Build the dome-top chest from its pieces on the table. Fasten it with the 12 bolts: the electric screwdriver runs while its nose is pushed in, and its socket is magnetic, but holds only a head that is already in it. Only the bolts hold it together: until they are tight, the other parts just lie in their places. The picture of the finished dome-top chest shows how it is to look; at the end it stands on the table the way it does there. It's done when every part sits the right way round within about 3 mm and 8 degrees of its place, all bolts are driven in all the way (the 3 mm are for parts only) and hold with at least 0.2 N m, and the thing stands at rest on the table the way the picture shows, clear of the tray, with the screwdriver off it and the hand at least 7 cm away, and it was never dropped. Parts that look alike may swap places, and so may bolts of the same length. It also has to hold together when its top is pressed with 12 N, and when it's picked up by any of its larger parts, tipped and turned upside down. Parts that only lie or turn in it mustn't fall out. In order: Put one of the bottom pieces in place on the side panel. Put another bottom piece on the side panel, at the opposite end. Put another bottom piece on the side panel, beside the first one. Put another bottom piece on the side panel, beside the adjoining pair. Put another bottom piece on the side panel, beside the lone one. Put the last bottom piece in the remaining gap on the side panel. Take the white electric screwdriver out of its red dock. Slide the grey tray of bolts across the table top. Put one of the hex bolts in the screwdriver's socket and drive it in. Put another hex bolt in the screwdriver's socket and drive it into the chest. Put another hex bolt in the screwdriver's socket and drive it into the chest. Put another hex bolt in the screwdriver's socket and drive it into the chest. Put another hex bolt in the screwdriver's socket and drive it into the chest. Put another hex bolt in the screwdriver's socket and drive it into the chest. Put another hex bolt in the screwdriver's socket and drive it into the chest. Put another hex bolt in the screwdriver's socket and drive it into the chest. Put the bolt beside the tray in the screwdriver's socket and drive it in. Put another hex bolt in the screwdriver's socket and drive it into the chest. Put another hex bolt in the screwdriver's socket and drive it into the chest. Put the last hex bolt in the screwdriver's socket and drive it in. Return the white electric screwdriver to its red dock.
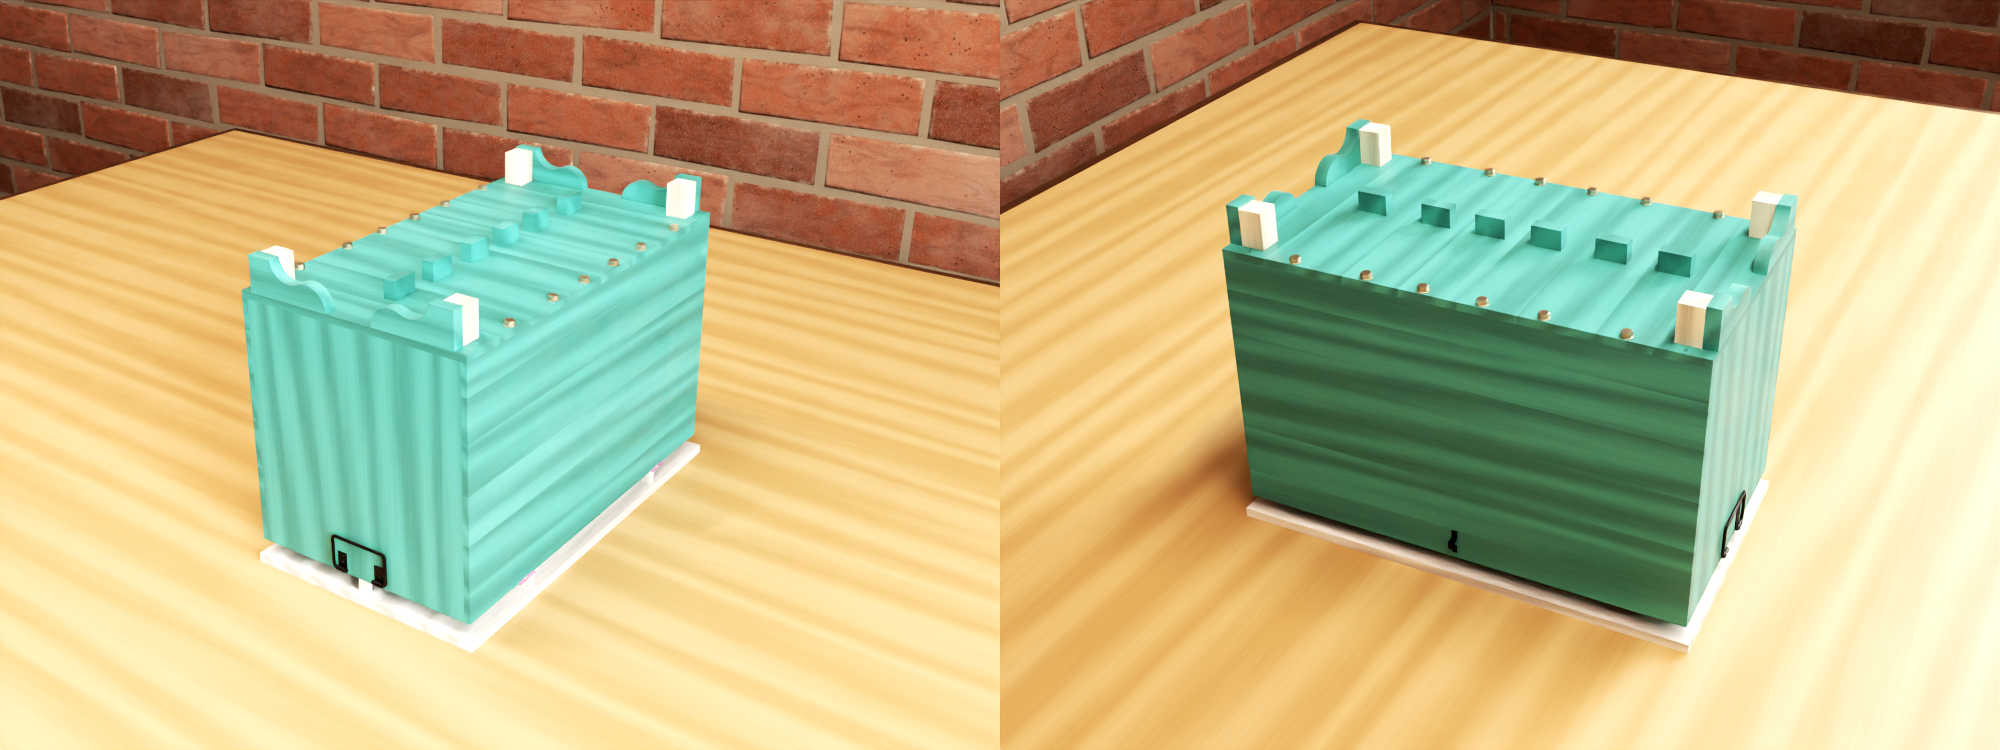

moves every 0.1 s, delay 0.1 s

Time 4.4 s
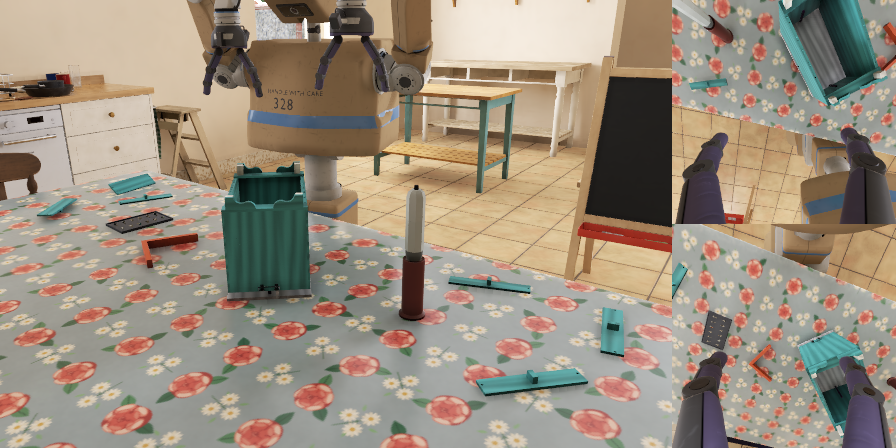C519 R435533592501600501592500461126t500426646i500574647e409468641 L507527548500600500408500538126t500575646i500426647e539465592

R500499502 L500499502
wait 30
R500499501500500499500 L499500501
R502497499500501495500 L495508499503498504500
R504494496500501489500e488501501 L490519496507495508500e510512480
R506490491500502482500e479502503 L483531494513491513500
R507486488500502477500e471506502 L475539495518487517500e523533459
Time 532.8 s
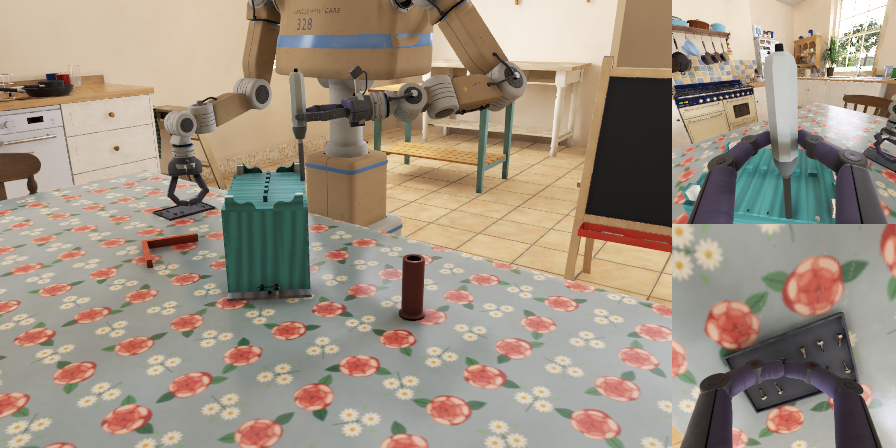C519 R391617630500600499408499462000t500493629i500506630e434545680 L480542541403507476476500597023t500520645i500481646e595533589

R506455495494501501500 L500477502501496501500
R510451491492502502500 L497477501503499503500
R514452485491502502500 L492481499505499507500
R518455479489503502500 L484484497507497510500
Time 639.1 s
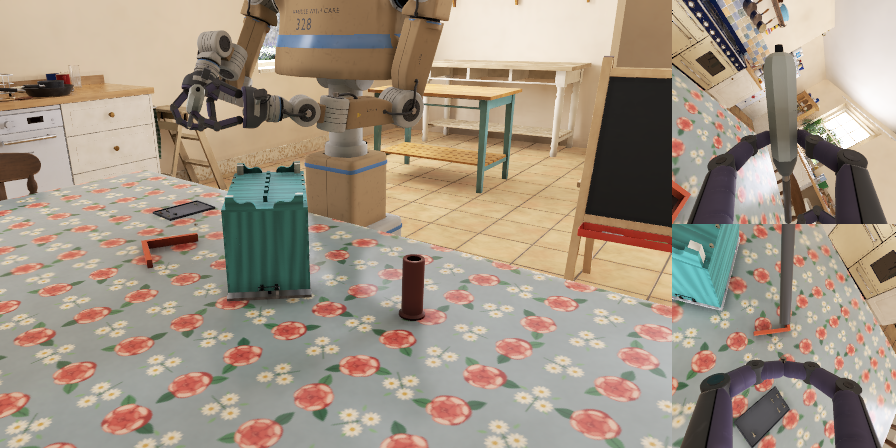C519 R407557591475583449409463484000t500493629i500505630e422541676 L423538553406489469496411544023t500520645i500480646e538546603

L499501506501500500500
hold
hold
hold
hold
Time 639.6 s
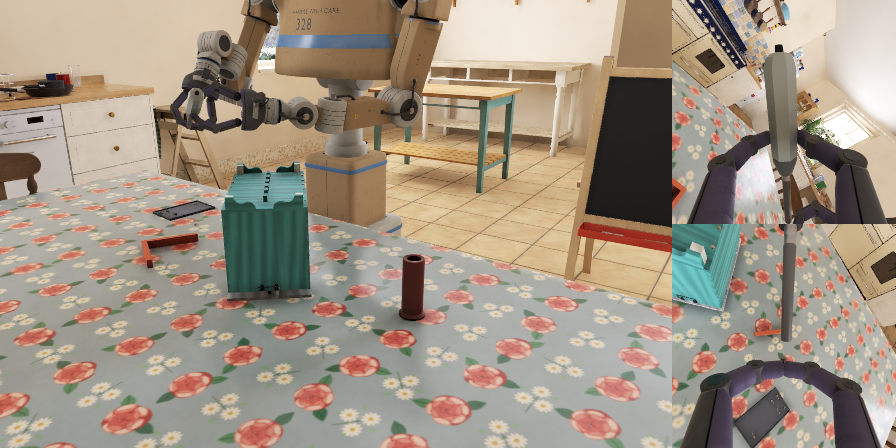C519 R407557591476582449409463484000t500493629i500505630e422541676 L422539555406489469496410543023t500520645i500480646e537546606

hold
hold
hold
hold
hold
hold
hold
hold
hold
hold
hold
hold
hold
Li500539478
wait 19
L501498502
L501499504
L501499507
L501499508
Rt500502500 L500499507
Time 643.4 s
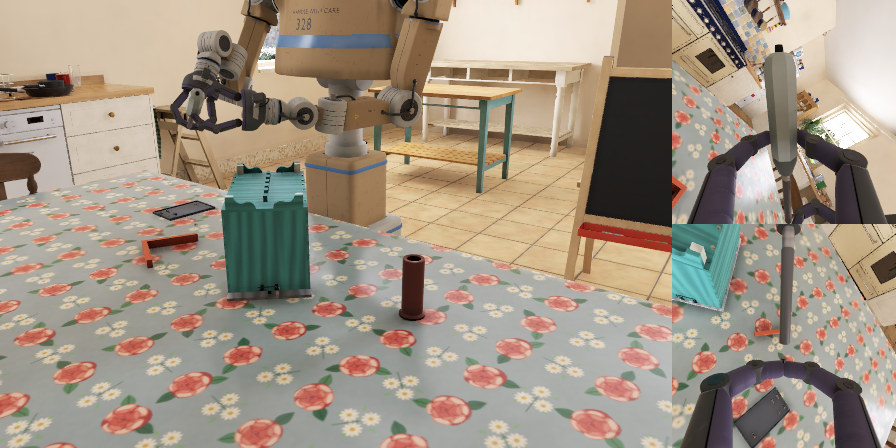C519 R407557591476583449409463484000t500493629i500505630e422541676 L422539556406489469496410543023t500520645i500480646e538546607

L500499505
R501498501 L500499504
Ri500495497
hold
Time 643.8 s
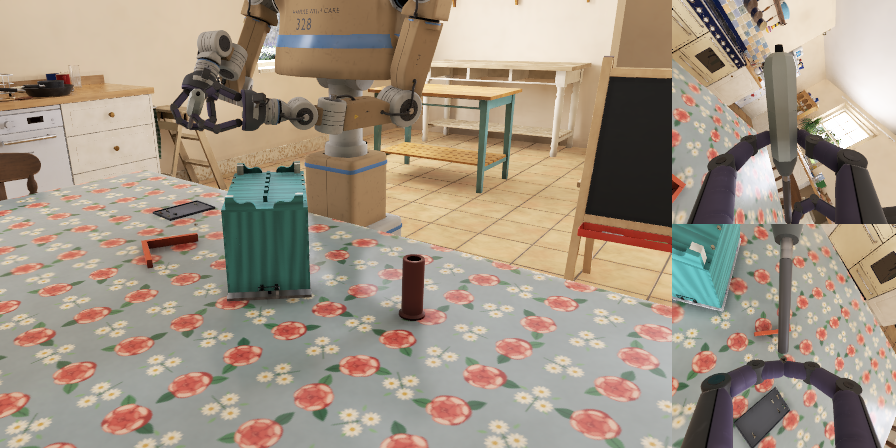C519 R407557591476582449409463484000t500494629i500505630e422541676 L422540558406489469496410543023t500520645i500480646e537546608

hold
Rt500502499
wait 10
L500499501
L500499502
L499499504
L500499505
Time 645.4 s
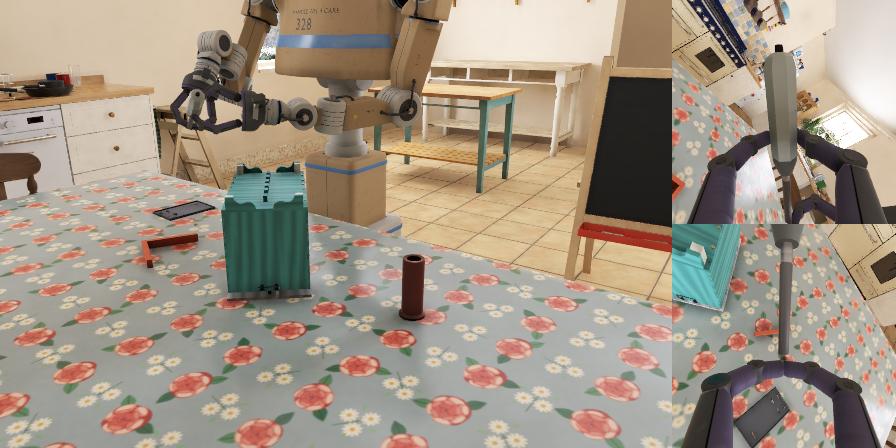C519 R407557591476582449409463484000t500494630i500505630e422541676 L422540558406489469496410543023t500520645i500480646e537546608

L500500505
L500500504
L500500503
L500499503
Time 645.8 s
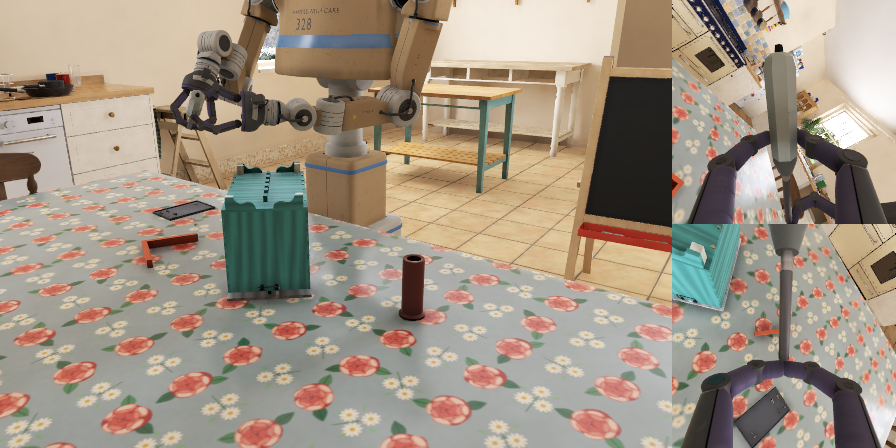C519 R407557591476583449409463484000t500494630i500505630e422541676 L421541560406489469496410543023t500520645i500480646e537546609

hold
L500499502
hold
hold
